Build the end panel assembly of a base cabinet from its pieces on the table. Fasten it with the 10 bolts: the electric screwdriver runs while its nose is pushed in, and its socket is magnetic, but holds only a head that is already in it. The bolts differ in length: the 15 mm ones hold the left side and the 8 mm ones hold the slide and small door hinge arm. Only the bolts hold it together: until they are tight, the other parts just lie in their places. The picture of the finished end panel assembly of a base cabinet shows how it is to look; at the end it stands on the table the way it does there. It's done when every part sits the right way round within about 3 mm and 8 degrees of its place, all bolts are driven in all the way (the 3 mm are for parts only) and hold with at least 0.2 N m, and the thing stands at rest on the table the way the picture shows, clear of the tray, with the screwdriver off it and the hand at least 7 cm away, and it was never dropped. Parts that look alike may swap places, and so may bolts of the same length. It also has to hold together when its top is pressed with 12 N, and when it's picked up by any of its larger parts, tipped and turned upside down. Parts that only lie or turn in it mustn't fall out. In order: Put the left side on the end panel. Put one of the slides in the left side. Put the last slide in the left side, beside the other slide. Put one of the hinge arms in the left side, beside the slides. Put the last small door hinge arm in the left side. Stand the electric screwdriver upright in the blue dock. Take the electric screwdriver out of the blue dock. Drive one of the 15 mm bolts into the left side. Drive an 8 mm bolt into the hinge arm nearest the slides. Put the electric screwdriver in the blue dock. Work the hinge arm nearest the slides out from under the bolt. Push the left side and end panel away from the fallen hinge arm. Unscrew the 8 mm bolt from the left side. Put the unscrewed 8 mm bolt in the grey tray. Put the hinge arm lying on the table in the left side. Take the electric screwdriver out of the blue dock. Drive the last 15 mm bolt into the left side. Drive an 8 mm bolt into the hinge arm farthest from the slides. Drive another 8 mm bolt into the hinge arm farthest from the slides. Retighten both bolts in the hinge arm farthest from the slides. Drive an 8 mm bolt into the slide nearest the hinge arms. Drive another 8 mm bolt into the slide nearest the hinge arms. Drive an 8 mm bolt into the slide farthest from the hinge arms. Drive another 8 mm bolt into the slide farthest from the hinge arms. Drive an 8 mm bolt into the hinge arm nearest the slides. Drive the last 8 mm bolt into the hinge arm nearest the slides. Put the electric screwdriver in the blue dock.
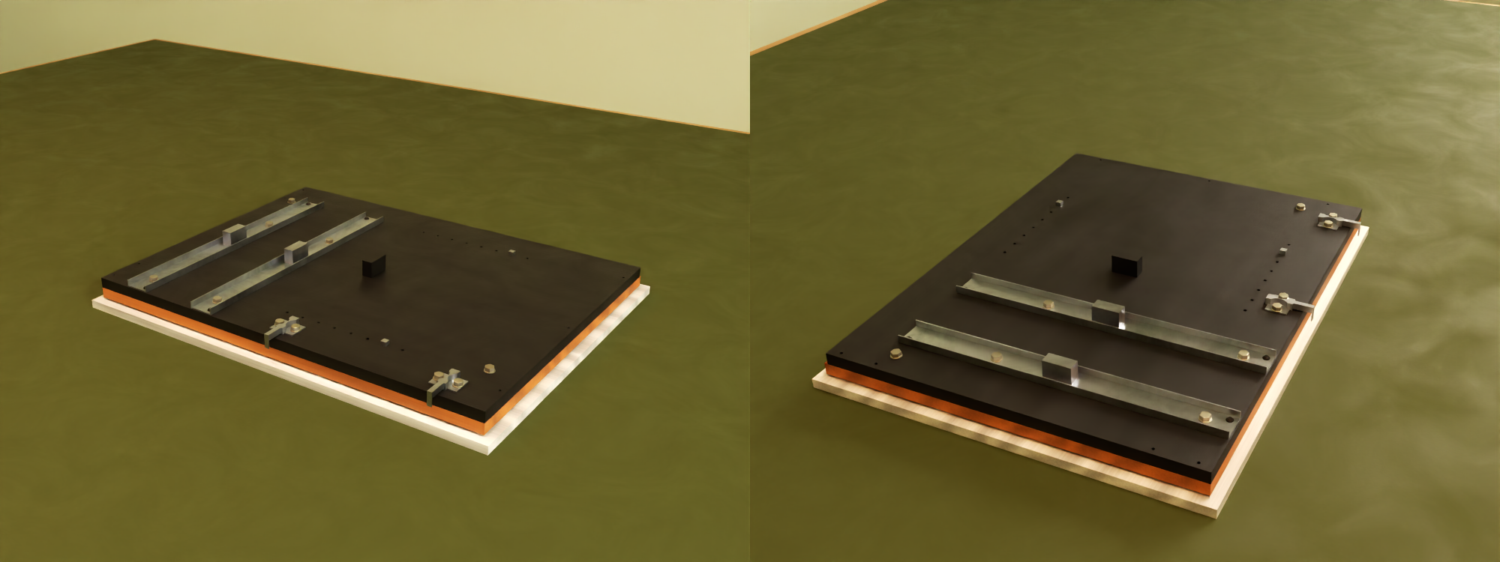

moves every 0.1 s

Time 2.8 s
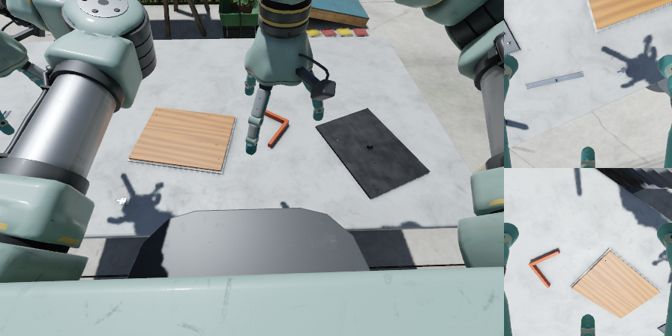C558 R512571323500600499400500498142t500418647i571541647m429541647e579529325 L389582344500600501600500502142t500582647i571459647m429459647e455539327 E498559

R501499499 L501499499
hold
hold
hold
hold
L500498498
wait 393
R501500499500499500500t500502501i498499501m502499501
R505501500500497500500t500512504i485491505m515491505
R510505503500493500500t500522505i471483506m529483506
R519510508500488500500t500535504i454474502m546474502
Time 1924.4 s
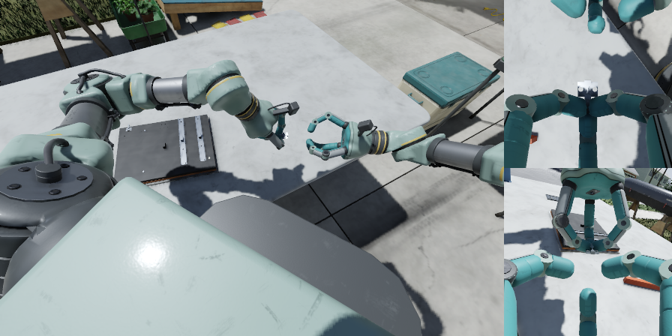C559 R535612339403513518520520596030t500477632i520511632m480511633e609561274 L517617346553583517536496407000t500508633i507495632m494497632e417580340 E530559

R529487473513496484500 L481501507483476498500
R536485466515495479500e532461470 L476500510480469498500
R543483460518493476500 L472501512476463498500
R547483457519491473500e532453458 L468501514474459498500
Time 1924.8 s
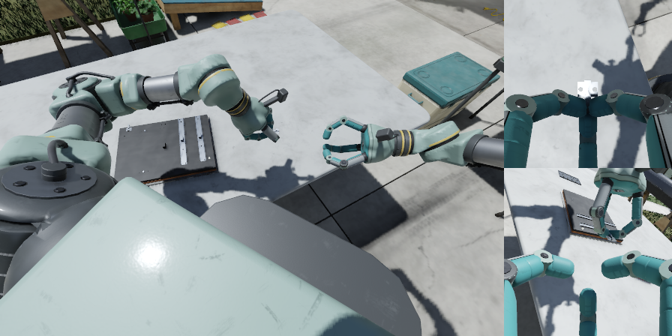C559 R545609331406529517518502598030t500477632i520511632m480511633e618550266 L510617349550585515560478423000t500508633i507495632m494497632e412580337 E530559

R550482456520488472500e529453456 L467502515473457498500
R550482456520487471500e526457453 L465502515473456498500
R551478456519485471500e522457452 L466501516474455499500
R551478455518484471500e519460451 L465502516474454499500
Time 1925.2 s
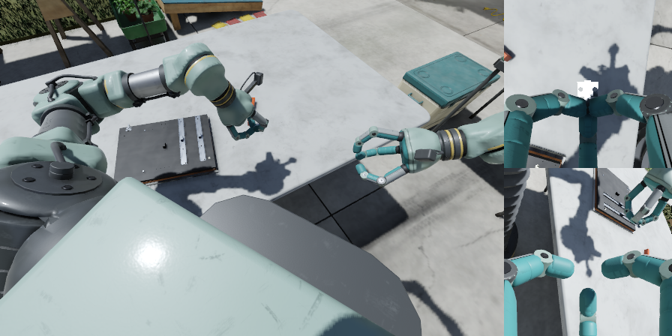C559 R558604319414550515506481598030t500477632i520511632m480511633e627536251 L501618353546588513583462460000t500508633i507495632m494497632e405579334 E530559

R550478454517482471500e516465450 L466503515475454500500
R549479454516481472500e514473450 L465502515476454500500
R549480455514479472500e513481451 L466503514476454500500
R549481456513478472500e510485453 L465503514477453501500
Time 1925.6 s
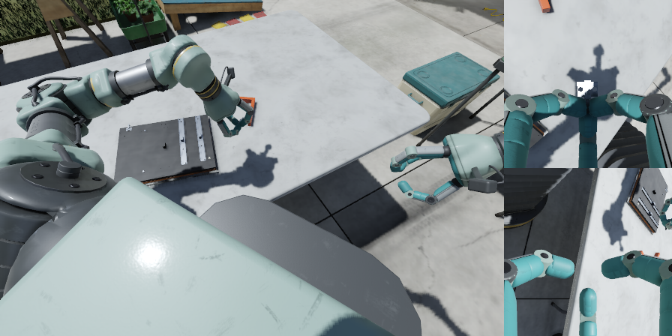C559 R574599306430570512481465592030t500477632i520511632m480511633e632526235 L491620358541591510590458513000t500508633i507495632m494497632e400578331 E530559

R550480456511477472500e508487454 L465502514477452501500
R550481455510476472500e506490455 L465502514478452501500
R550480454508475472500 L465503515479452502500
R550480454507475472500e503493458 L465504515479452502500
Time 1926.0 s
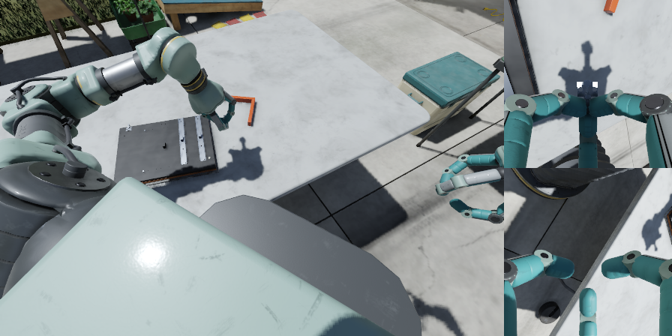C559 R591594291453588507446465577030t500477632i520512632m480511633e634523220 L478621363535593506566470569000t500508633i507495632m494497632e396577328 E530559

R549481454505474472500 L465504515480452503500
R547482454503474473500e501498463 L465503515481451503500
R544483457501475475500 L465503515482451503500
R540484461500477477500 L465503515482451504500
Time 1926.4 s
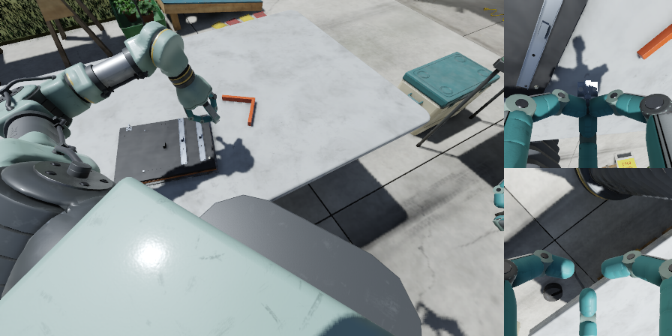C558 R606590281475597504422478559030t500477632i520512632m480511633e636522210 L470623369531595504529487595000t500508633i507495632m494497632e394577327 E530559

R535486467499480481500e499500476 L465502515483451504500
R529489473498483484500 L465503515483450505500e499502498
R522492479498487488500 L465503515484450505500
R515495486499491492500 L465504515485450505500
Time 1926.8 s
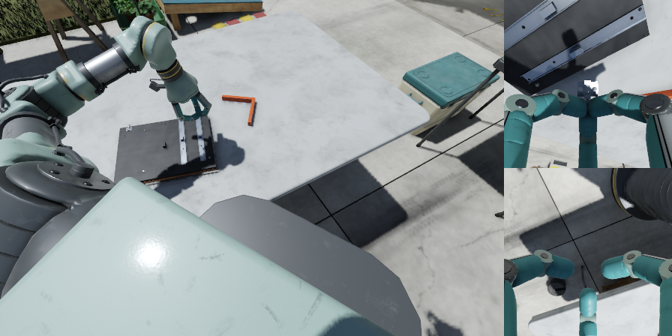C558 R617586272494600501409494541030t500477632i520512632m480511633e636522202 L459624374525597501478505597000t500508633i507495632m494497632e393576326 E530559

R508497491 L465504515485450506500
R504498495 L465503515486450506500
L465502515487449507500
L465502515488449507500
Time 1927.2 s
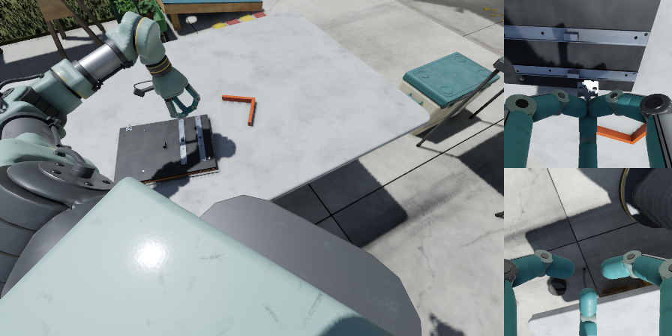C558 R620585269499600500407499536030t500477632i520512632m480511633e636522201 L447625379520598497427517566000t500508633i507495632m494497632e393576326 E530559

L466502515489449507500
L466503514489449508500
L466503514490449508500
L465503514490449508500
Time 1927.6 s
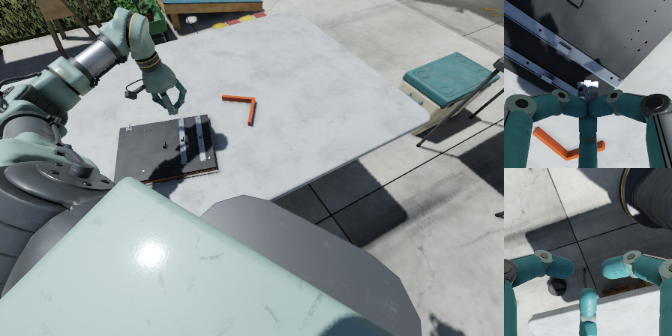C558 R620585269499600500407500536030t500477632i520512632m480511633e636522201 L437627384514599494403515517000t500508633i507495632m494497632e393576326 E530559

L465503515491449509500
L466504514492451509500e507495509
L469506513493454509500
L473510512494459508500e507494509
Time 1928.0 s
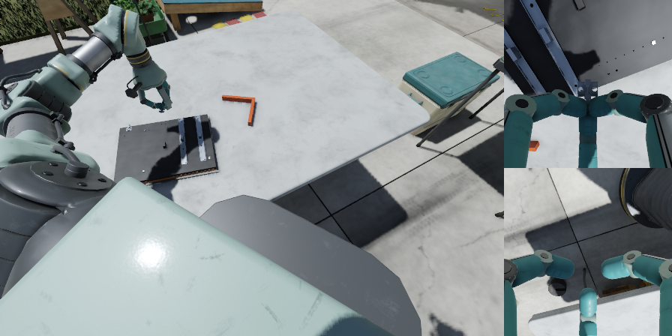C558 R620585269499600500407500536030t500477632i520512632m480511633e636522201 L427628389510599491406506465000t500508633i507495632m494497632e395575328 E530559

L477515510496465507500
L482520507497473506500
L487524505498481504500
L492525502499488503500
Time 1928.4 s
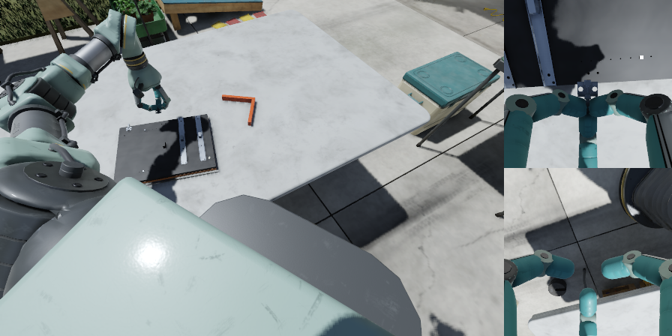C558 R620585269499600500407500536030t500477632i520512632m480511633e636522200 L421634392506599489422498437000t500508633i507495632m494497632e397575330 E530559

L495524501
L498520499
L499515499
L500510498
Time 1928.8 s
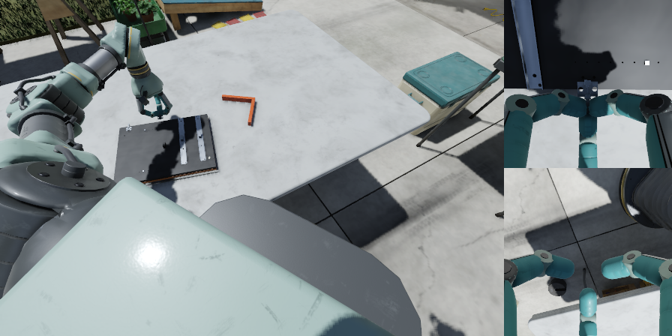C558 R620585269499600500407500536030t500477632i520512632m480511633e636522200 L419640392506599489426497433000t500508633i507495632m494497632e399579330 E530559

hold
hold
hold
hold
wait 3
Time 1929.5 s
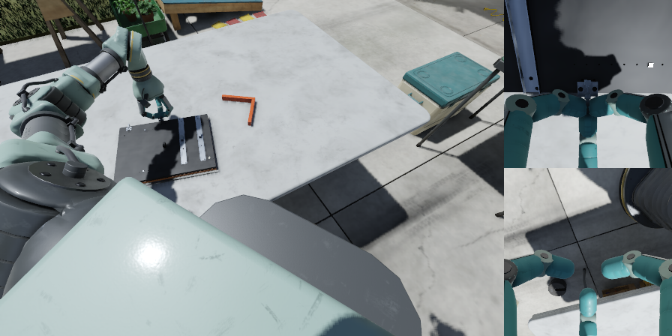C558 R620585269499600500407500536030t500477632i520512632m480511633e636522200 L419642392505599489426497433000t500508633i507495632m494497632e399580330 E530559

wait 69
L500500499
L500501499501500501500
L500504499e501499501
L500505499
L500506499501500502500
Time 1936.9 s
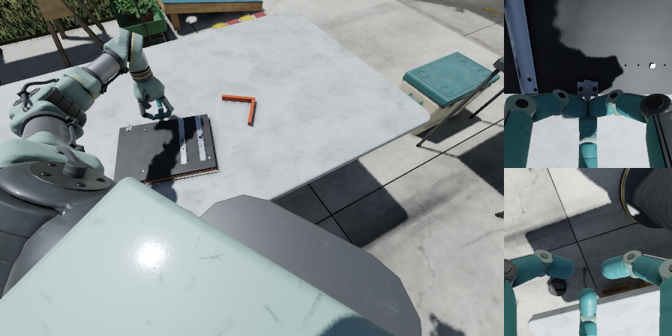C558 R620585269499600500407500536030t500477632i520512632m480511633e636522200 L419643392505599490426496433000t500508633i507495632m494497632e399580330 E530559

L500506499502500502500
L501506499
L500506498
L500505499
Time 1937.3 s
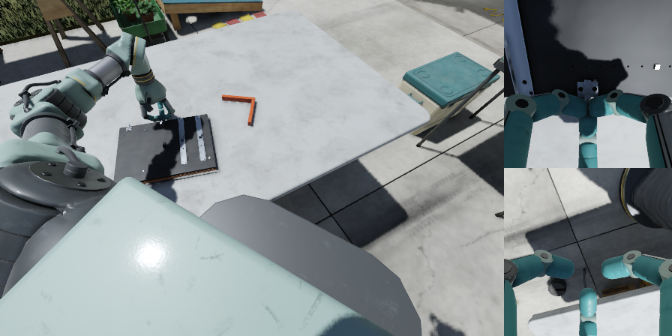C558 R620585269499600500407500536030t500477632i520512632m480511633e636522200 L419646392503600491426496433000t500508633i507495632m494497632e399580329 E530559

L500504499
hold
hold
hold
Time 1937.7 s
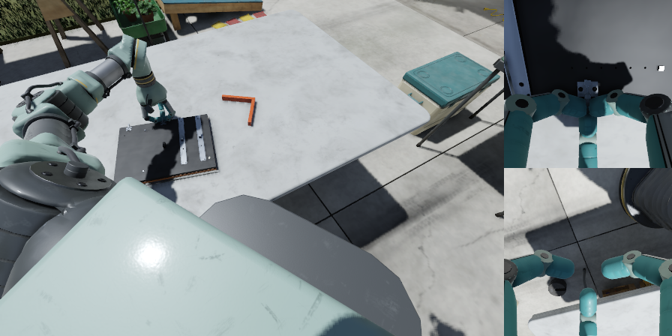C558 R620585269499600500407500536030t500477632i520512632m480511633e636522200 L419647392503600491426496433000t500508633i507495632m494497632e399581329 E530559

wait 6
Lt500498499i498502498
Lt500501500i501500500m499500500
Lt500502500i501499500m498499500
Lt500503500i503499500m497498500
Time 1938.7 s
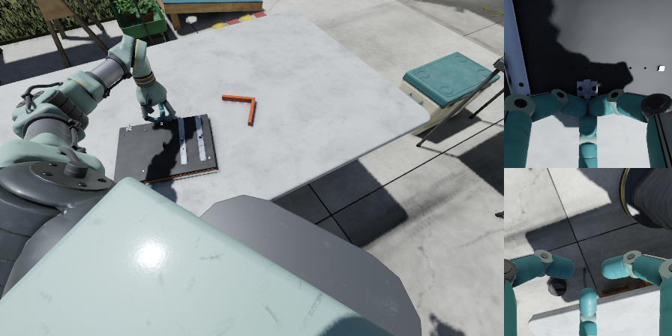C558 R620585269499600500407500536030t500477632i520512632m480511633e636522200 L419647392503600491426496433001t500510633i508495633m494496632e399581329 E530559

Lt500503500i503499500m497498500
hold
Lm498499500
hold
L500497499
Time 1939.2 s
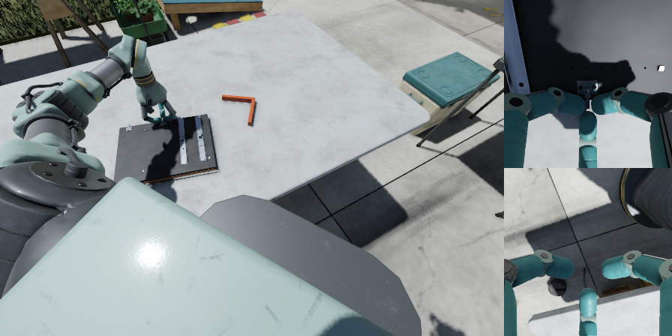C558 R620585269499600500407500536030t500477632i520512632m480511633e636522200 L419647392503600491426496433008t500512633i511494633m490494632e399581329 E530559

L500495499m499499501
L500489499t500509500i507496500m492495501
L500482499t500517500i515492500m484491501
L500478500t500516501i514492500m485492500
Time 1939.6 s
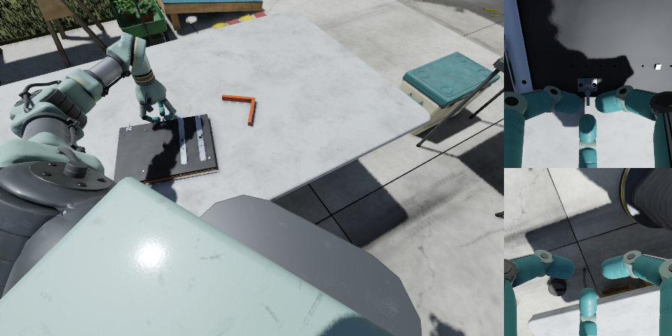C558 R620585269499600500407500536030t500477632i520512632m480511633e636522200 L419645392503600491426496433021t500520633i516491633m484491633e399580330 E530559

L500479500
L500484500t500504500
Lt500501499
hold
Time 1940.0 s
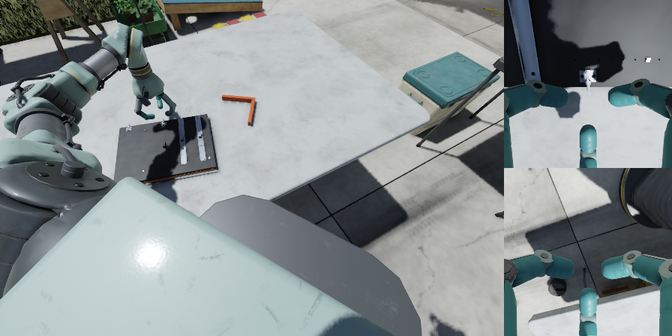C558 R620585269499600500407500536030t500477632i520512632m480511633e636522201 L419640393503600491426496433043t500530633i525485633m474485633e398577330 E530559

L500497499
hold
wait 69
L500497499
L500494499
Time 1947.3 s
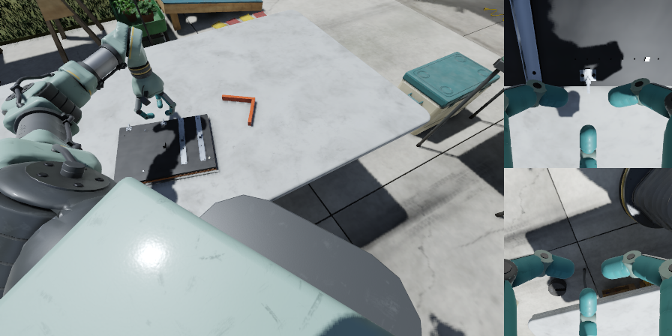C558 R620585269499600500407500536030t500477632i520512632m480511633e636522200 L419640393503600491426496433043t500530633i526485633m474485633e398577330 E530559

L500488498500501500500
L500480498500502500500
L502472496500504500500
L506464494501509500500
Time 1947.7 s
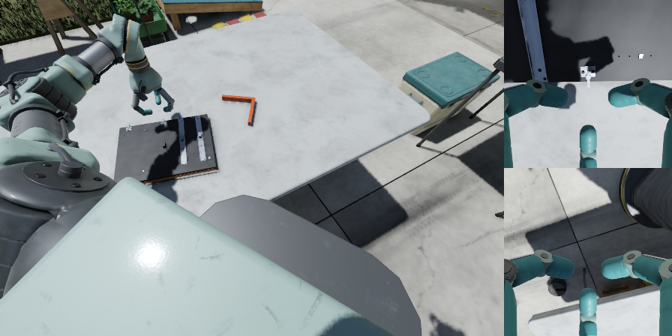C558 R620585269499600500407500536030t500477632i520512632m480511633e636522200 L420634393503600491424496435043t500530633i526485633m474485633e397575330 E530559

L511459490501515499500
L518458485501523498500
L524458481501531498500
L530461476502539498500
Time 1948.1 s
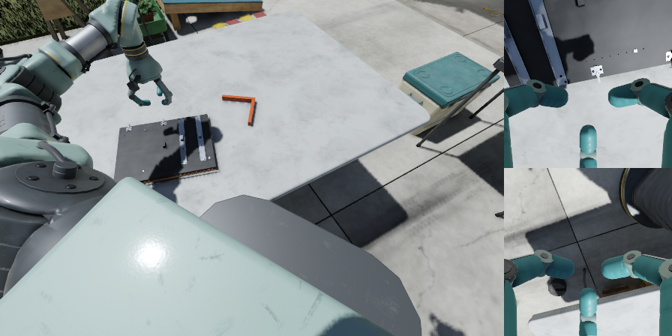C558 R620585269499600500407500536030t500477632i520512632m480511633e636522201 L424624390502600492413498450043t500530633i526485633m474485633e394568330 E530559

L534463473502545497500
L536466471502548497500
L537467470502550497500
L537468470502551498500
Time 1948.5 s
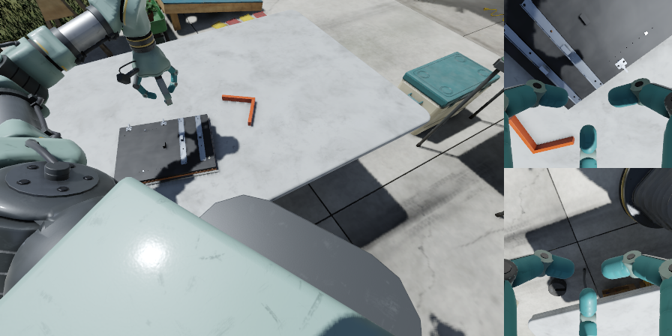C558 R620585269499600500407500536030t500477632i520512632m480511633e636522201 L434613382501600494400501496043t500530633i526485633m474485633e392563329 E530559

L538468470502552498500
L539468469502552498500
L540468469502552498500
L540468469501552498500
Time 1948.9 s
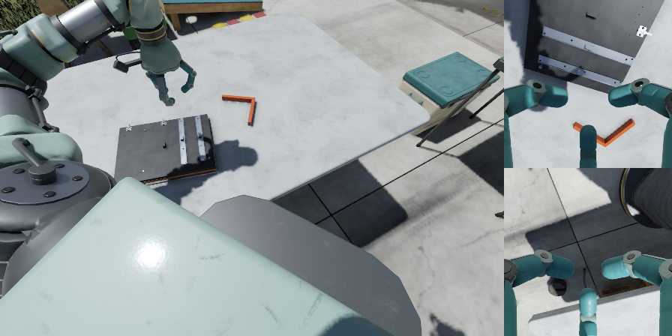C558 R620585269499600500407500536030t500477632i520512632m480511633e636522201 L447603372500600496416502554043t500530633i526485633m474485633e393560331 E530559

L539468469501552499500
L538469470501552499500
L537469471502551499500
L535471472502549499500e520483517
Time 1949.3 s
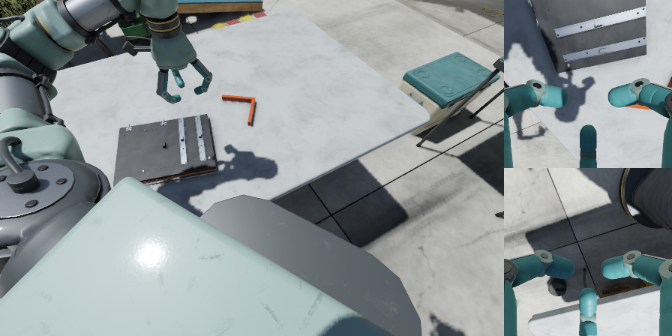C558 R620585269499600500407500536030t500477632i520512632m480511633e636522201 L458595364500600498450502587043t500530633i526485633m474485633e398557336 E530559

Re501502503 L531473473501545499500
L526477477501538500500
L521481481501531500500
L515486486501523500500
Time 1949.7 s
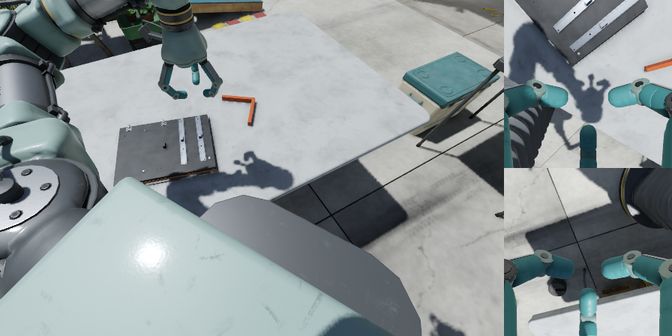C559 R619585266499600500407500536030t500477632i520512632m480511633e634522198 L466587356499600499492501600043t500530633i526485633m474485633e402552339 E530559

L511490491500516500500
hold
hold
hold
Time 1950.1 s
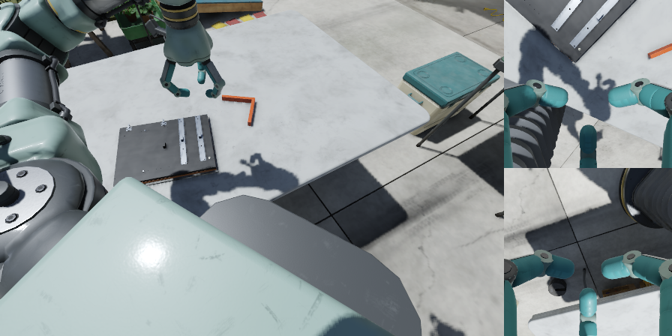C559 R619585266499600500407499536030t500477632i520512632m480511633e634522198 L469585354499600499506501600043t500530633i526485633m474485633e404550340 E530559

L500499498
hold
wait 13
B499501501
B493505510
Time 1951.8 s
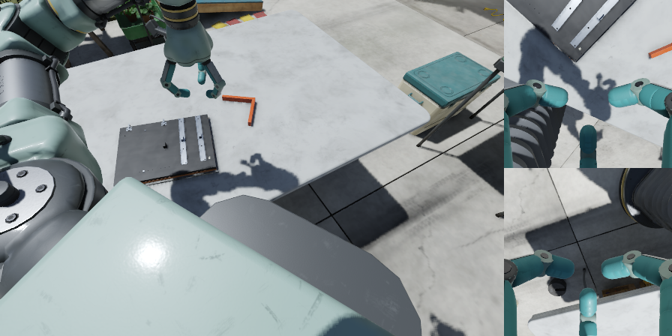C559 R618585267499600500407499536030t500477632i520512632m480511633e634522198 L468585354499600499506501600043t500530633i526485633m474485633e404550340 E530559

B482513526
R496497498500500499500 B469522543
B458529556
B451533565
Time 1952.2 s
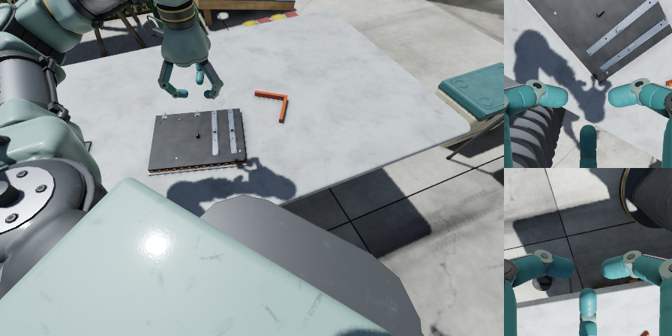C558 R616585271500600500406500533030t500477632i520512632m480511633e636522201 L463585353499600499502501600043t500530633i526485633m474485633e403550340 E530559

B449535569
B451534567
B456530560
B464524549
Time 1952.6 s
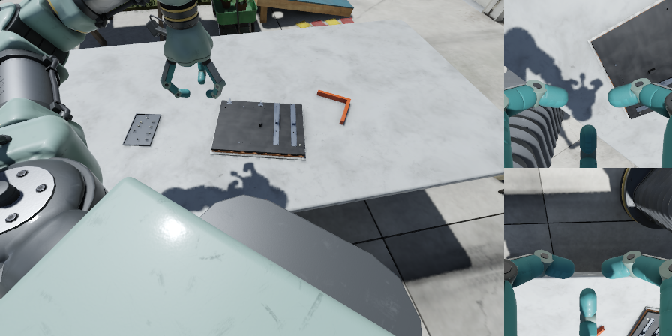C559 R622585268500600499407501536030t500477632i520512632m480511633e639523199 L471586354500600499506501600043t500530633i526485633m474485633e409551340 E530559

L505498499 B476517534
B489509517
B495508511
B493517520
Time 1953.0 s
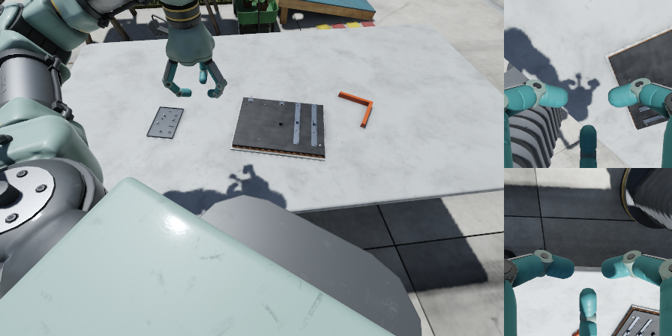C558 R621587271500600500406500535030t500477632i520512632m480511633e637524203 L470587357499600500505501600043t500530633i526485633m474485633e407552344 E530559

B487531536
B480544551
B475552561
B473557566
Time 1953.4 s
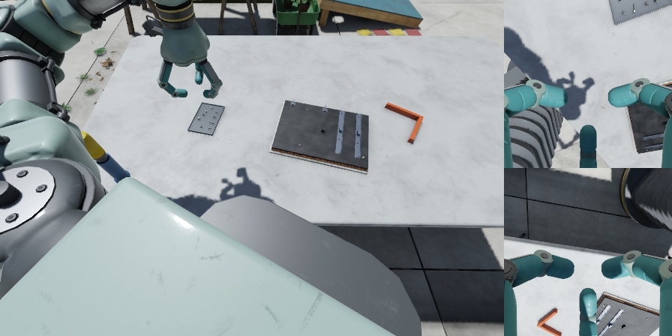C558 R613584272500600499406500533030t500477632i520512632m480511633e634521200 L460585354499600499503501600043t500530633i526485633m474485633e402550339 E530559

B474556566
B476551561
B480542551
B485531538
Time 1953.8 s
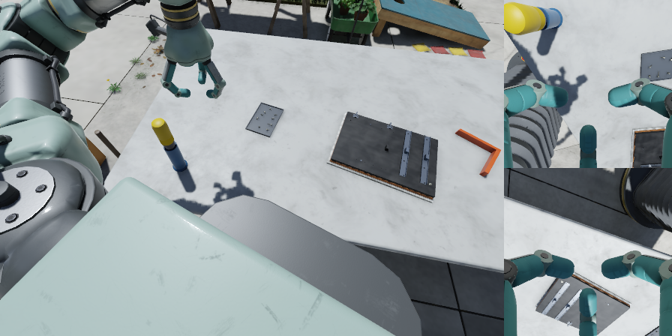C559 R621585268500600499407500536030t500477632i520512632m480511633e638523199 L471586354500600499506501600043t500530633i526485633m474485633e408551341 E530559

B492518522
B497510512
B498513515
B497526530
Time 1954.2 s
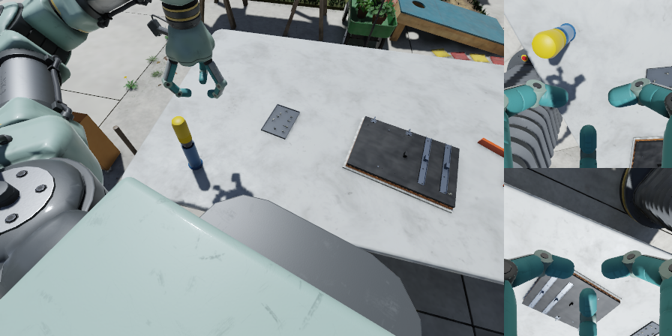C559 R618586270499600500406499535030t500477632i520512632m480511633e634522200 L467584355498600500505500600043t500530633i526485633m474485633e404550342 E530559

B494541547
B492552559
B489558566
B489559568
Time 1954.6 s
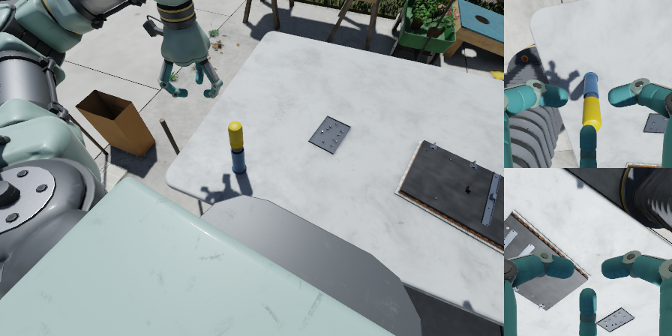C558 R615586273500600499406501534030t500477632i520512632m480511633e636522200 L463587356500600499503501600043t500530633i526485633m474485633e405551340 E530559

B490556565
B492549557
B493538545
B496525530
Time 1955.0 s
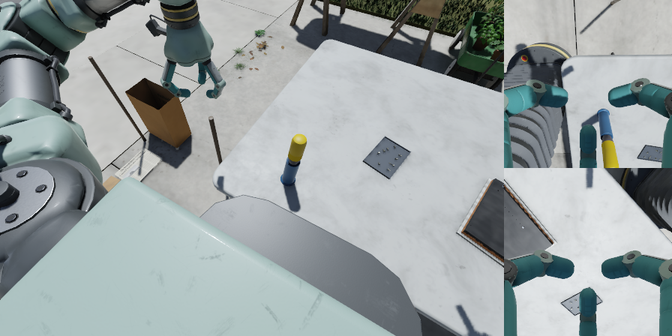C559 R619586268500600499406500534030t500477632i520512632m480511633e638524197 L467587351500600499504501600043t500530633i526485633m474485633e407552337 E530559

hold
hold
hold
hold
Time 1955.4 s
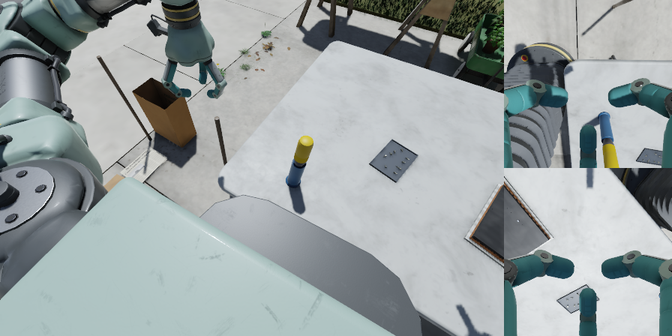C559 R621587266499600500406499535030t500477632i520512632m480511633e637524198 L470586352499600500505501600043t500530633i526485633m474485633e406552338 E530559

hold
hold
hold
hold
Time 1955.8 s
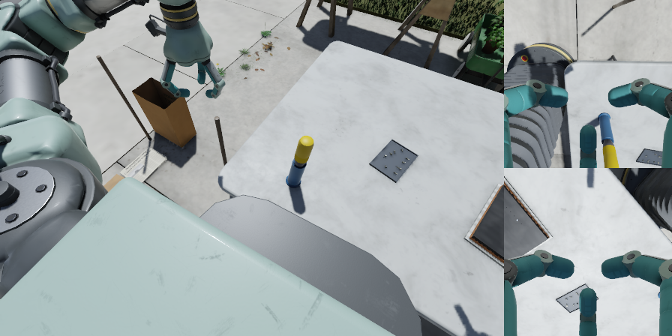C559 R620587267500600499406500535030t500477632i520512632m480511633e637524198 L469587352499600499505501600043t500530633i526485633m474485633e405552338 E530559

hold
hold
hold
hold
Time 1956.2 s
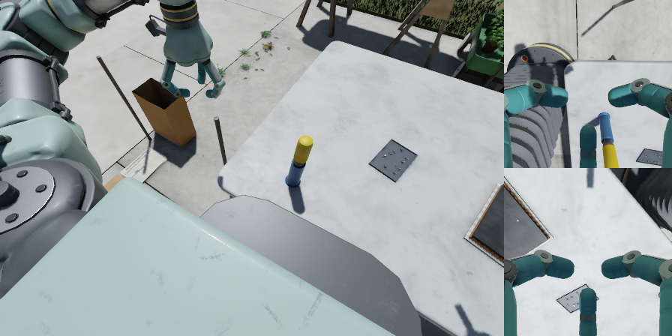C559 R620587267500600500406500535030t500477632i520512632m480511633e636524199 L469587352499600499505501600043t500530633i526485633m474485633e405552338 E530559

hold
hold
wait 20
R499499500t500498500i502501500m498501500
R495499502500499500500
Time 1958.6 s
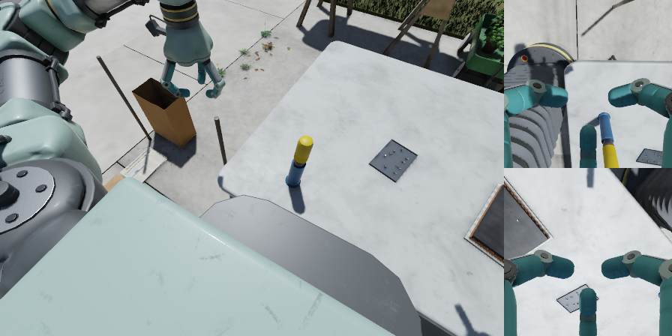C559 R620587267500600500406500535031t500476632i520512632m480512633e637524198 L469587352499600499505501600043t500530633i526485633m474485633e405552338 E530559

R490499506500497500500t500496500i504502500m496502500
R481500512500495500500t500496500m496502500
R472501518500492500500t500496500i504502500m496502500
R461502526500489500500t500496500i504502500m496502500
